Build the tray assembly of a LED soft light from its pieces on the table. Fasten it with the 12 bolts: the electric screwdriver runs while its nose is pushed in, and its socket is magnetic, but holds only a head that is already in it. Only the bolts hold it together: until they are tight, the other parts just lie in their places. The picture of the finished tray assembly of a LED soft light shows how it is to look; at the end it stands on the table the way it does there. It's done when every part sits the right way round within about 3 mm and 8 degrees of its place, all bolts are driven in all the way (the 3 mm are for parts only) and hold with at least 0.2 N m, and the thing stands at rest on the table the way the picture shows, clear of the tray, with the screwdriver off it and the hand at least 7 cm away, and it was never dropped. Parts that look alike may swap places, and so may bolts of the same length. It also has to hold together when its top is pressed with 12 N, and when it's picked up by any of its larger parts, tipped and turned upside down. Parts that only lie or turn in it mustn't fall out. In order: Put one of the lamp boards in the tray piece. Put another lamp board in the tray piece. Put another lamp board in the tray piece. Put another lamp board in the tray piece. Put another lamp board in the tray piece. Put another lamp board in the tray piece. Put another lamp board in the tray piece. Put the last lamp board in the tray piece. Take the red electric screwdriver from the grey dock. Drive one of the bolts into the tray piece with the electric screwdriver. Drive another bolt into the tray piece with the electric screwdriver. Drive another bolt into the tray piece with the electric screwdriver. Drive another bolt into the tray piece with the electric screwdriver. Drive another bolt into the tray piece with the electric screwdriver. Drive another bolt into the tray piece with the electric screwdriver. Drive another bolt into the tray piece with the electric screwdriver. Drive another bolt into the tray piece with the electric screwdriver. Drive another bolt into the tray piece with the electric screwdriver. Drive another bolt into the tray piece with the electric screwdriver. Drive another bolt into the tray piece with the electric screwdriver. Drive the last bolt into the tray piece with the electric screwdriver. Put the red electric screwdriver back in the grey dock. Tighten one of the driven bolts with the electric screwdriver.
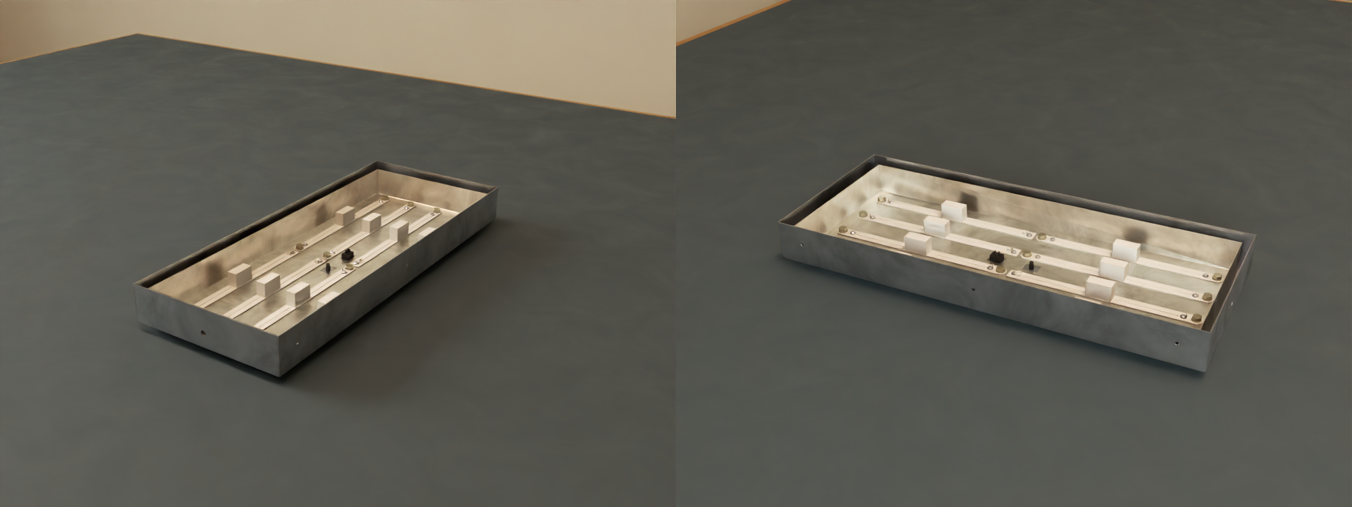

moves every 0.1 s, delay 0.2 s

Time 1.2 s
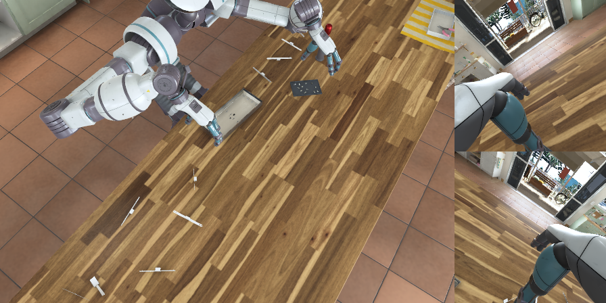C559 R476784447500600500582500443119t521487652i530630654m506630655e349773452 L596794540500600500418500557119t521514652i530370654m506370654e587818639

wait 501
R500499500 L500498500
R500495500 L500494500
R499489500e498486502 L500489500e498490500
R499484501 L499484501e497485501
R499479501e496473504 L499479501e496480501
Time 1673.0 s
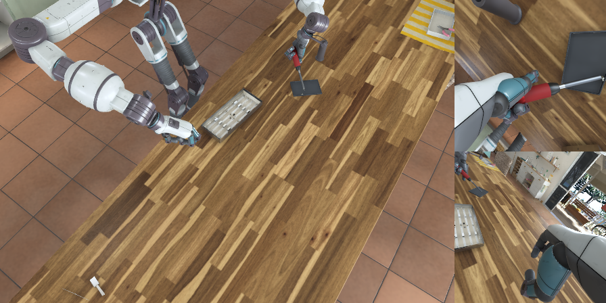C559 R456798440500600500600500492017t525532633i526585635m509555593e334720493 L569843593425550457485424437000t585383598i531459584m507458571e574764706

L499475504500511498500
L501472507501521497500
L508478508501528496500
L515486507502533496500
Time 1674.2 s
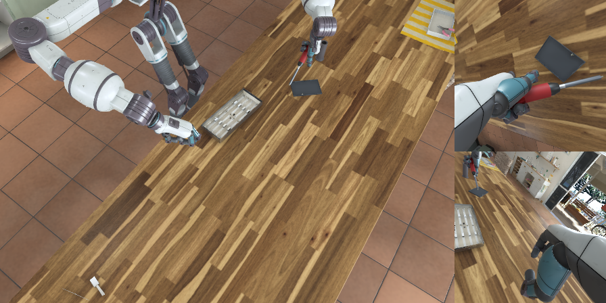C559 R456797440500600500600500492017t525532633i526585635m509555593e333720493 L585826595433560543428433482000t585383598i531459584m507458571e582748679

L507490467502533490500
L502489465501533489500
L497489463500533489500e497483470
L492488463500533488500
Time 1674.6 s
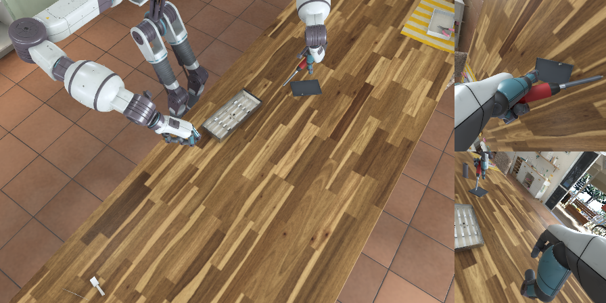C559 R457797440500600500600500492017t525532633i526585635m509555593e334720493 L590823584468564570420442517000t585383598i531459584m507458571e582741663

L487487463499533488500
L482488464498532488500e497484481
L479487465497532487500
L475487467495532487500
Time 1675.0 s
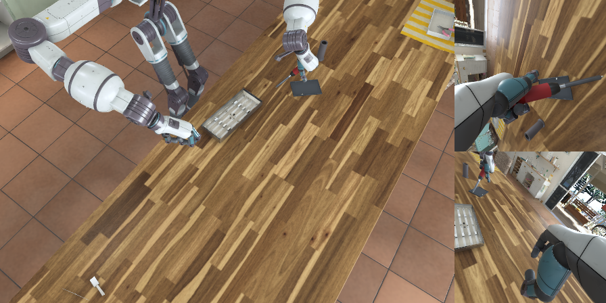C559 R456798440500600500600500492017t525532633i526585635m509555593e334720493 L589818569514565575428454553000t585383598i531459584m507458571e580735651

L471489470494531487500
L468489473493531487500
L464490477492531487500
L462491482491531487500
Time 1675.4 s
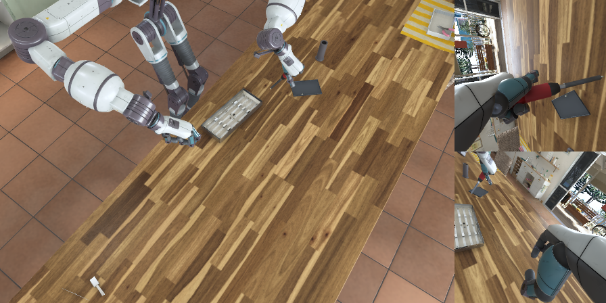C559 R456798440500600500600500492017t525532633i526585635m509555593e334720493 L580813555557561555452471582000t585383598i531459584m507458571e579729645

L460492487490531487500
L459494491489530488500
L456497495488530489500
L454503498487528490500e503510510
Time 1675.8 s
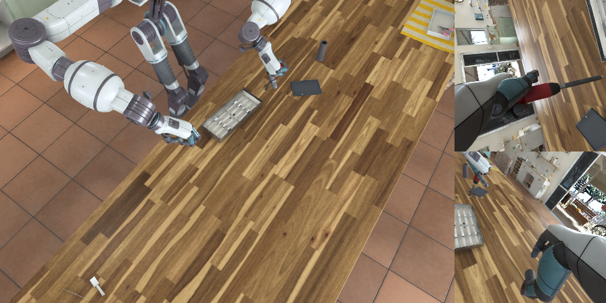C559 R456798440500600500600500492017t525532633i526585635m509555593e334720493 L566809546584551516489488599000t585383598i531459584m507458571e579726645

L457514498489522493500
L465523498492515495500
L481527498496508498500e497523494
L493525499
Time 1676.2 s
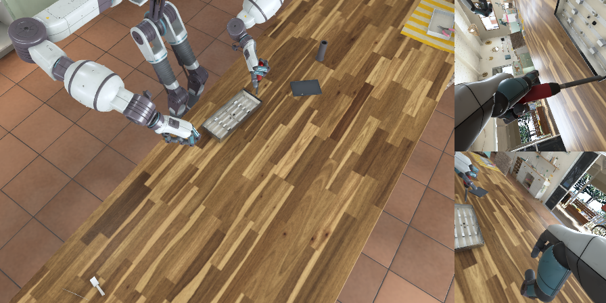C559 R456797441500600500600500492017t525532633i526585635m509555593e334720493 L548811542589539478523503597000t585383598i531459584m507458571e580730647

L500517500
L499510501
hold
hold
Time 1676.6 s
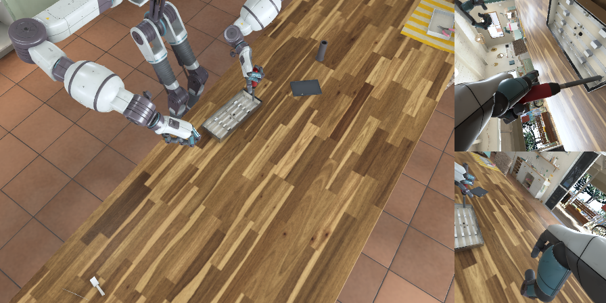C559 R457798440500600500600500492017t525532633i526585635m509555593e333720493 L545820542589537473527505596000t585383598i531459584m507458571e579739645

hold
L500500500
hold
L500500501500500502500
hold
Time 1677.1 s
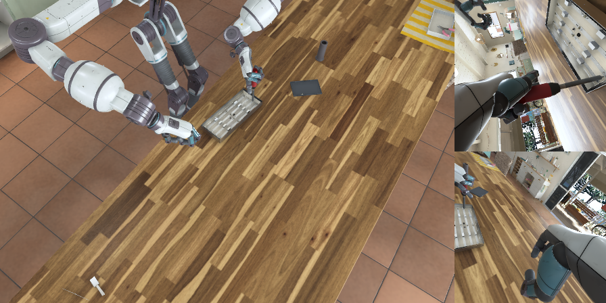C559 R456798440500600500600500492017t525532633i526585635m509555593e333720493 L545821542589537473527505596000t585383598i531459584m507458571e578740645

L500499500
hold
hold
hold
hold
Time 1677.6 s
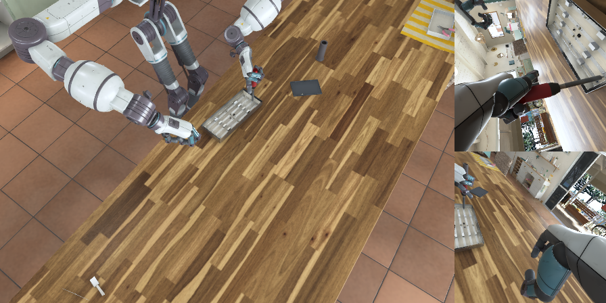C559 R456798440500600500600500492017t525532633i526585635m509555593e334720493 L545821542588538473527506596000t585383598i531459584m507458571e579740646

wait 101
L500500501
L499500502
L499500503
L499501502e500509507
L500502501e500514510
L500503500e500513508
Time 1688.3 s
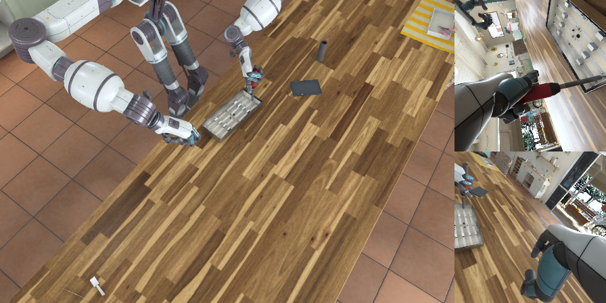C559 R456798440500600500600500492017t525532633i526585635m509555593e334720493 L545821543588538473527506596000t585383598i531459584m507458571e579740646

L500502500
L499502500
L499502500
L500502500
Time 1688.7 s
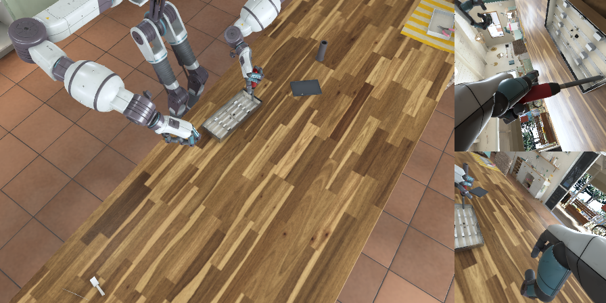C559 R457798441500600500600500492017t525532633i526585635m509555593e334720493 L545822543588538473527506596000t585383598i531459584m507458571e579745649

L500501500
L500501500
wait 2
L500500500
hold
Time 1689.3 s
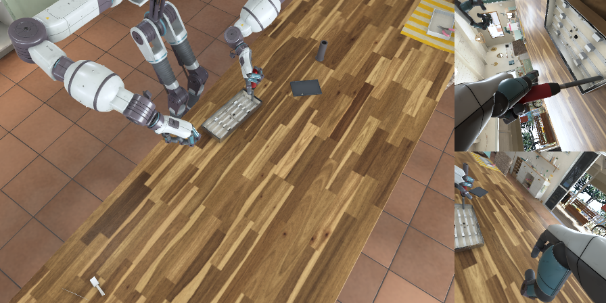C559 R456798441500600500600500492017t525532633i526585635m509555593e334720493 L545823543588539473527506596000t585383598i531459584m507458571e579745649

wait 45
L501500500
hold
L502500500
L501500500
hold
hold
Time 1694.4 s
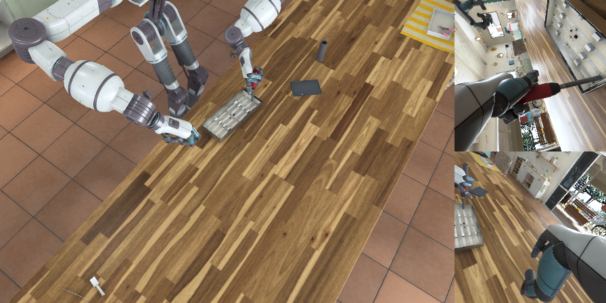C559 R456798440500600500600500492017t525532633i526585635m509555593e333720493 L545823542588539473527506596000t585383598i531459584m507458571e579745649

hold
hold
L500500500
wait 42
L501500501
L501501501500500499500
L501502501
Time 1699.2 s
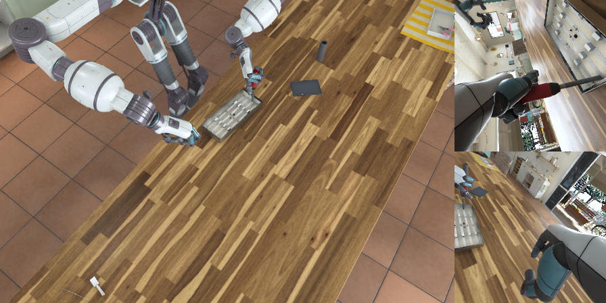C559 R456798440500600500600500492017t525532633i526585635m509555593e334720493 L545823542588539473527506596000t585383598i531459584m507458571e579745649

L501504500
L502504500499500499500
L502504500
L502504500500500499500
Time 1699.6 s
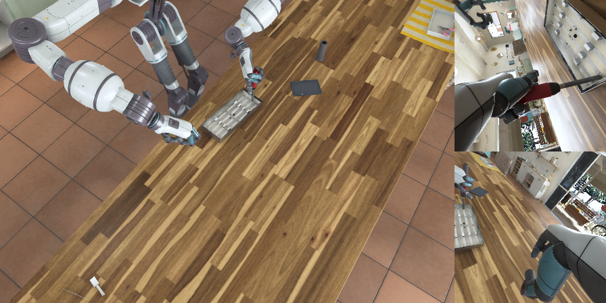C559 R456797441500600500600500492017t525532633i526585635m509555593e333720493 L545823543588539473527506596000t585383598i531459584m507458571e579746650

hold
L501503500
hold
hold
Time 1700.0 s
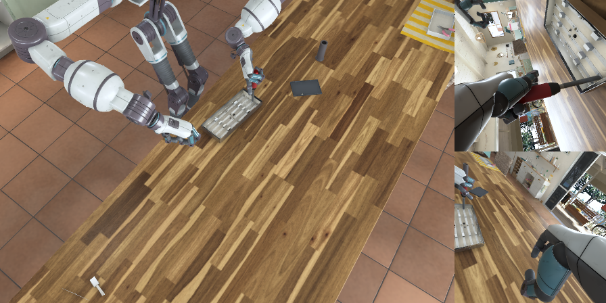C559 R456797441500600500600500492017t525532633i526585635m509555593e334720493 L546824543588540473527506596000t585383598i531459584m507458571e579746650

hold
L500503500
hold
L501503500
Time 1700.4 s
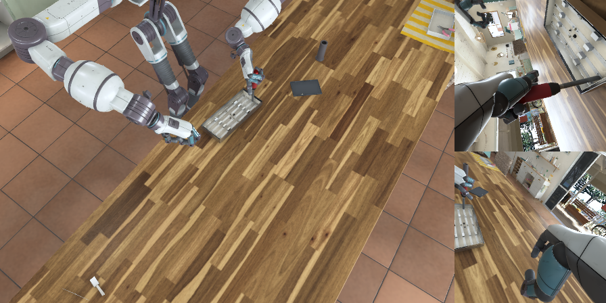C559 R456798441500600500600500492017t525532633i526585635m509555593e334720493 L546824543588540473527506596000t585383598i531459584m507458571e579746650

hold
L501503500
hold
hold
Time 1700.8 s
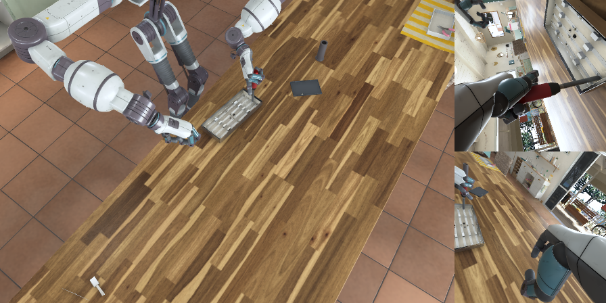C559 R456798441500600500600500492017t525532633i526585635m509555593e334720493 L546824543588540473527506596000t585383598i531459584m507458571e579746650

L501503500
hold
hold
L501503500
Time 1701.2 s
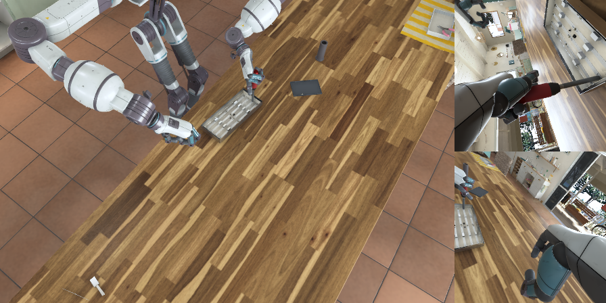C559 R456797441500600500600500492017t525532633i526585635m509555593e334720493 L546825543588540473527506596000t585383598i531459584m507458571e579746650

hold
L501503499
L501504500
hold
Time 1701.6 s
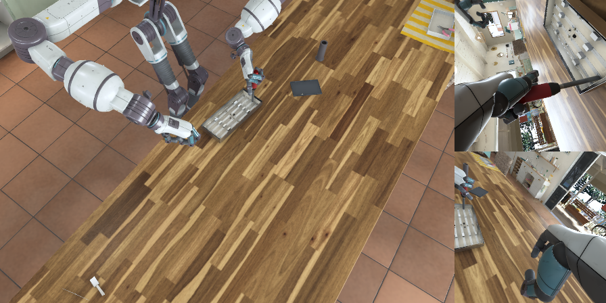C559 R456797441500600500600500492017t525532633i526585635m509555593e334720493 L546825543588540473527506596000t585383598i531459584m507458571e579747650

hold
L501504500
hold
hold
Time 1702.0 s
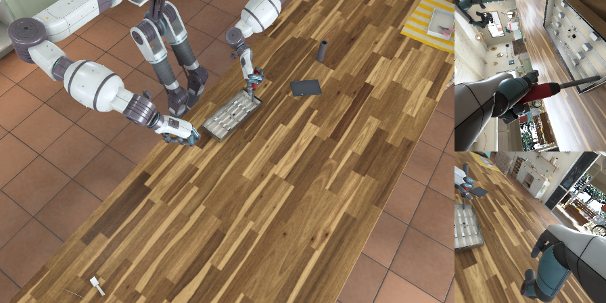C559 R456797441500600500600500492017t525532633i526585635m509555593e334720493 L546825543588540473527506596000t585383598i531459584m507458571e579747650

hold
hold
L501503500
hold
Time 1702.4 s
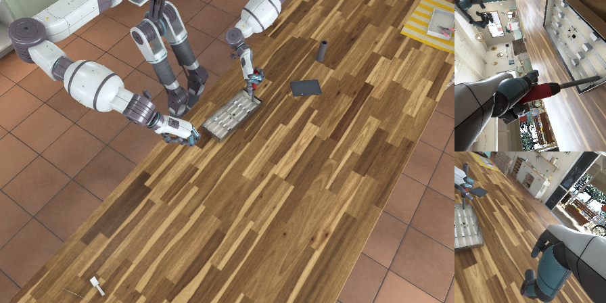C559 R456797441500600500600500492017t525532633i526585635m509555593e334720493 L546825543588540473527506596000t585383598i531459584m507458571e579747650

hold
hold
hold
hold
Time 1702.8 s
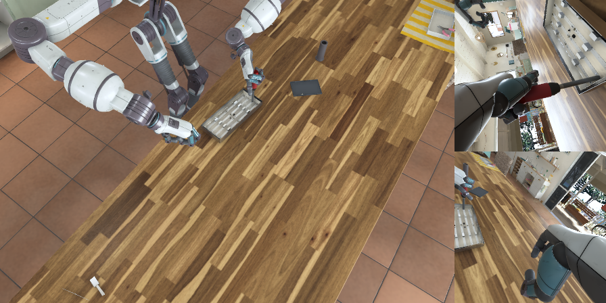C559 R456797441500600500600500492017t525532633i526585635m509555593e334720493 L546825543588540473527506596000t584382598i531459584m507458570e579747650

hold
hold
hold
hold
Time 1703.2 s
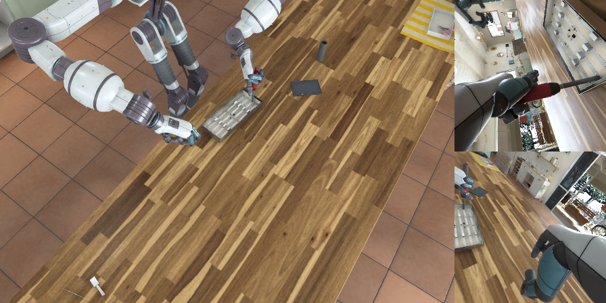C559 R456797441500600500600500492017t525532633i526585635m509555593e334720493 L546825543588540473527506596000t585383598i531459584m507458571e579747650

hold
L501503499
L503501496503500500500
L506500491506500503500e501487493
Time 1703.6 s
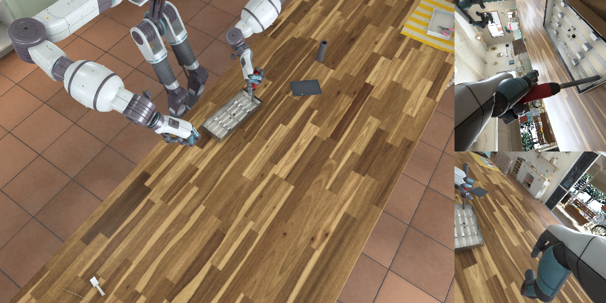C559 R456797441500600500600500492017t525532633i526585635m509555593e333720493 L546825543588540473527506596000t585383598i531459584m507458571e579747650

L512503484510500507500
L517508479514501510500
L520510477515501512500e499473488
L520513479515500513500
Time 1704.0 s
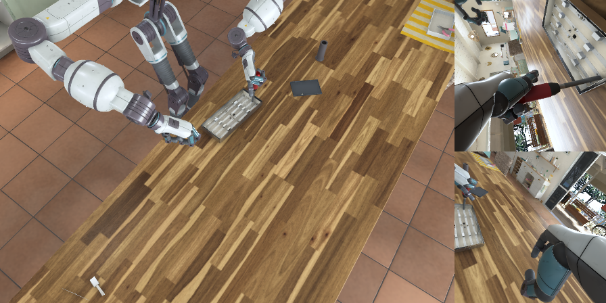C559 R456798441500600500600500492017t525532633i526585635m509555593e334720493 L548826540585547477527500596000t585383598i531459584m507458571e579742649

L518515480515500512500
L515513482513500511500e495480481
L510504488508501507500
L506495493
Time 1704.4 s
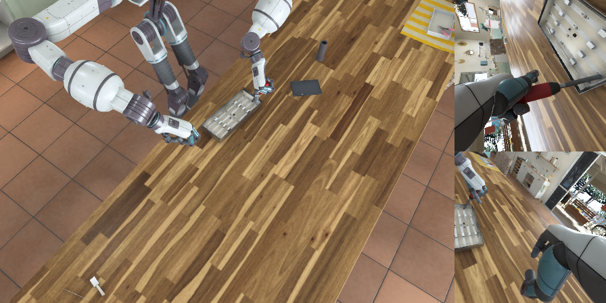C559 R456797441500600500600500492017t525532633i526585635m509555593e333720493 L555832531575565489528484595000t585383598i531459584m507458571e579732643

L503489496
L502487496
L502489496
L502492496
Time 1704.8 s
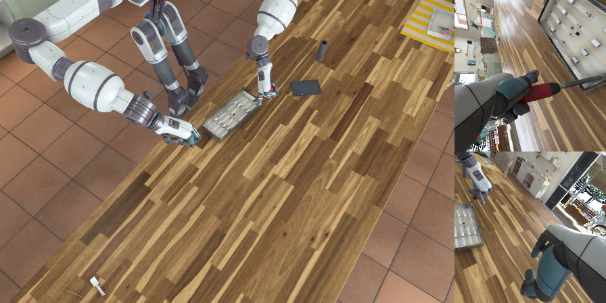C559 R457798440500600500600500492017t525532633i526585635m509555593e334720493 L559831528571570493530479593000t585383598i531459584m507458571e578727639

hold
hold
hold
hold
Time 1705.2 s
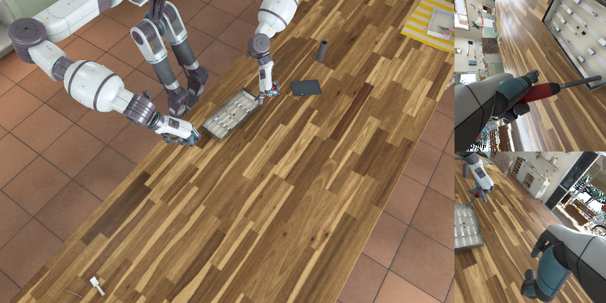C559 R456797440500600500600500492017t525532633i526585635m509555593e333720493 L559828526571570493530479593000t585383598i531459584m507458571e578725639

hold
hold
hold
L500499500
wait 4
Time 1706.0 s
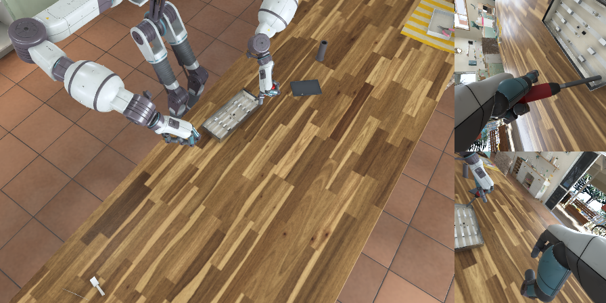C559 R456797440500600500600500492017t525532633i526585635m509555593e333720493 L559828526571570493530479593000t585383598i531459584m507458571e578725639

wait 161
L500497500
L500491501e500492500
L505484503500499501500
L518476508499497499500
L531472515498494496500e505481520
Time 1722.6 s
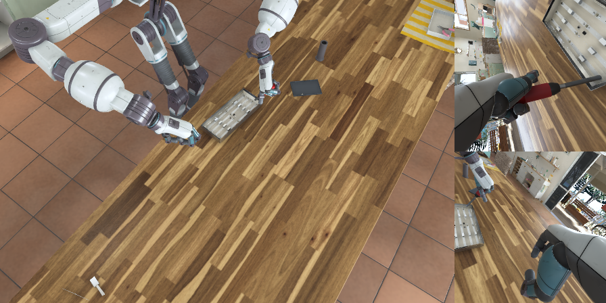C559 R456798440500600500600500492017t525532633i526585635m509555593e333720493 L560827526571570493530479593000t585383598i531459584m507458571e578724639

L539473523497489492500
L541478529496485490500e505494520
L541483530495482488500
L541487531494480487500e503506513
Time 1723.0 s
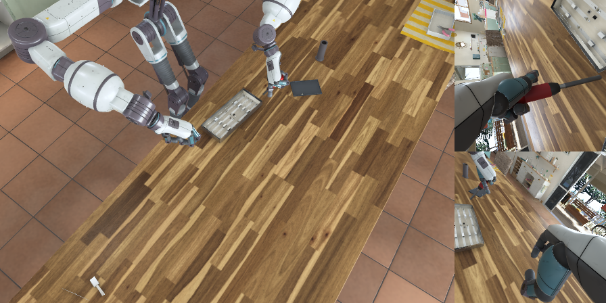C559 R456797440501600500600499492017t525532633i526585635m509555593e333720493 L571816532576565497520480596000t585383598i531459584m507458571e580717647

L539491533493479487500
L538494535492480488500e502512512
L538499537492480489500
L538503535492481490500e502516509
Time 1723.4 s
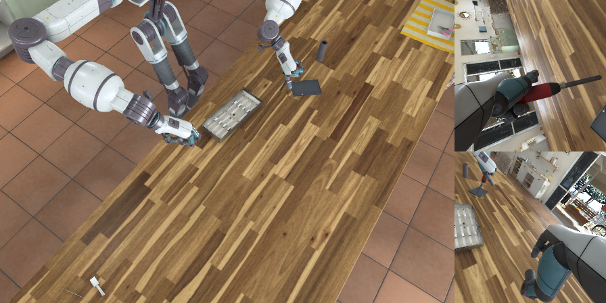C559 R456797440501600500600499492017t525532633i526585635m509555593e333720493 L588810546585552514491488599000t585383598i531459584m507458571e581719655

L535512530493484492500
L530518522495488494500
L520522513497493497500e499518500
L510521506499497498500
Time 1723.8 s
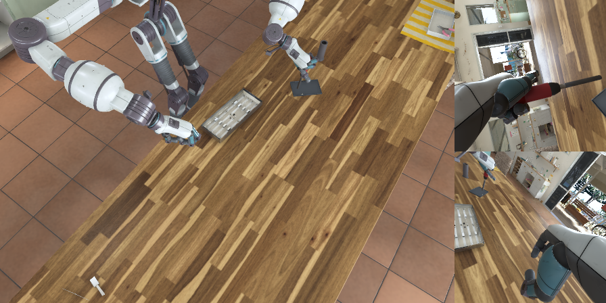C559 R456798441500600500600500492017t525532633i526585635m509555593e334720493 L604811561585543531465502594000t585383598i531459584m507458571e583726660

L503515502
L500510501
hold
L500500500499500501500
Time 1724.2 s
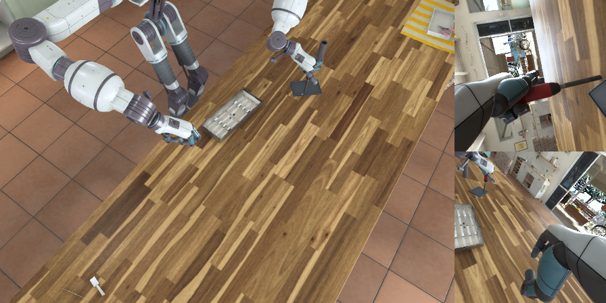C559 R457798440500600500600500492017t525532633i526585635m509555593e333720493 L610819565584540536459506591000t585383598i531459584m507458571e582732660

hold
hold
hold
hold
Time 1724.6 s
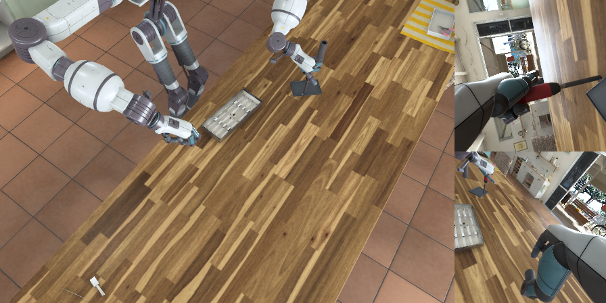C559 R456797440500600500600500492017t525532633i526585635m509555593e333720493 L610820565584541535459506591000t585383598i531459584m507458571e582733660

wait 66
L500501499
L500504499
L500507499
L500508499e499503495
L500507499
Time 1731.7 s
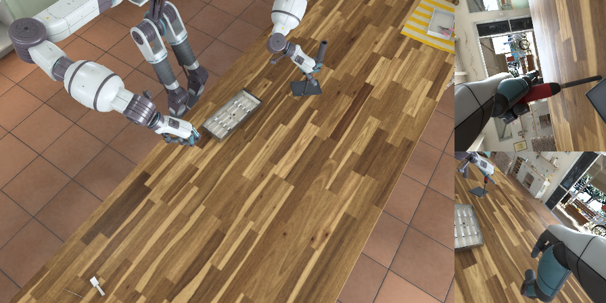C559 R456798440500600500600500492017t525532633i526585635m509555593e333720493 L610821565584541535459506591000t585383598i531459584m507458571e582733660

L499505500
L499503502
L498502503
L499500504
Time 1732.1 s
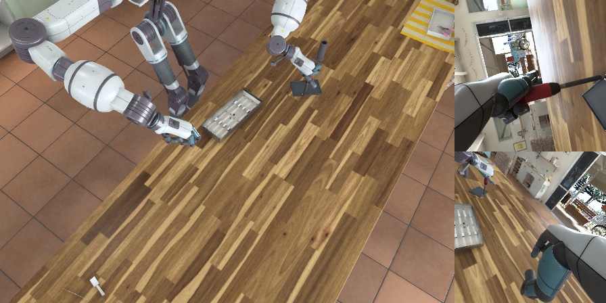C559 R456798440500600500600500492017t525532633i526585635m509555593e334720493 L610824565584541535459506591000t585383598i531459584m507458571e582735658

L498500504
L498499504
L498500504
L498499504
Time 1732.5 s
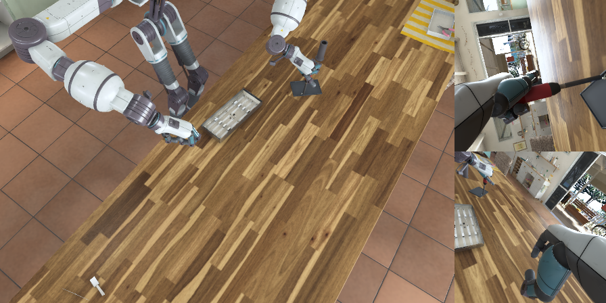C559 R456797440500600500600500492017t525532633i526585635m509555593e333720493 L609825566584541535459506591000t585383598i531459584m507458571e582735659

L498499503
L497499503
L497499503
L497500503
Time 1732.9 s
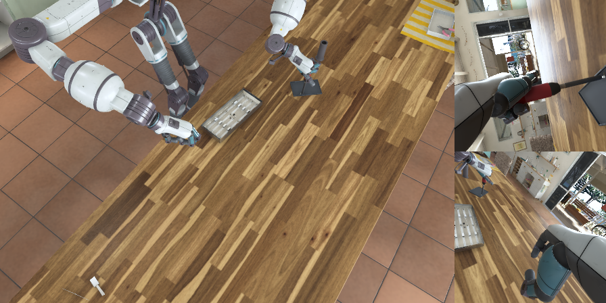C559 R456798440500600500600500492017t525532633i526585635m509555593e333720493 L609825568584541535459506591000t585383598i531459584m507458571e582735661

L497500502
L497499501
L498498500
L499496499
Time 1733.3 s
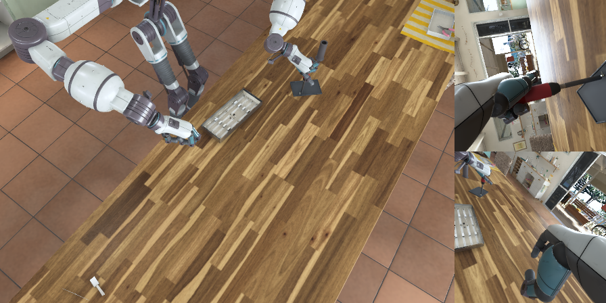C559 R456798440500600500600500492017t525532633i526585635m509555593e333720493 L607825569584541535459506591000t585383598i531459584m507458571e582736662

L500495499
L498492499e500493498
L495490500
L494489500
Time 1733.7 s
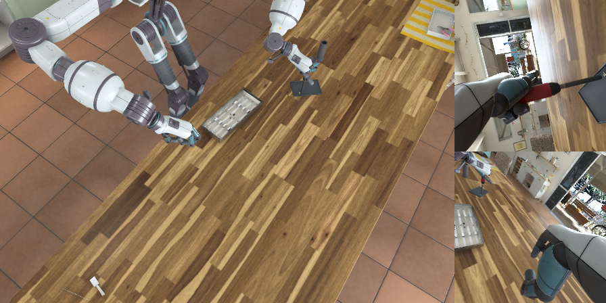C559 R456798440500600500600500492017t525532633i526585635m509555593e333720493 L607823568584541535459506591000t585383598i531459584m507458571e582735662

L495491500
L496494500
hold
L500500500
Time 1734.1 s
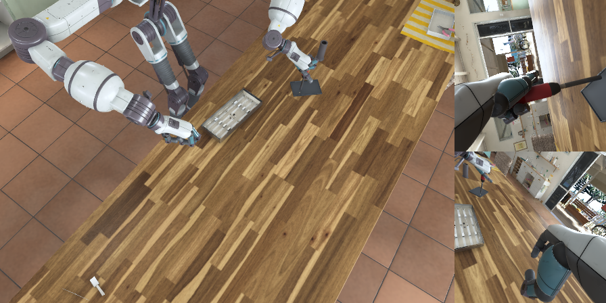C559 R456798440500600500600500492017t525532633i526585635m509555593e334720493 L605819568584541535459506591000t585383598i531459584m507458571e583732662

hold
hold
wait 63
L501498500500498501500
L503496500500495503500
